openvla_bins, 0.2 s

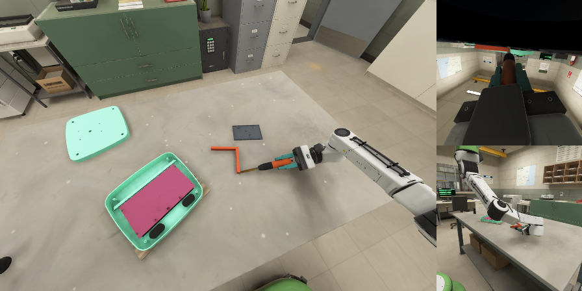R 261 77 634, -96 25 15, 20 94 -29, 30. Base. Head -20 56. Camera 1380, 0 -56 -83

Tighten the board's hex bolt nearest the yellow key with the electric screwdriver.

126 128 128 128 128 128 1 128 128 128 128 128
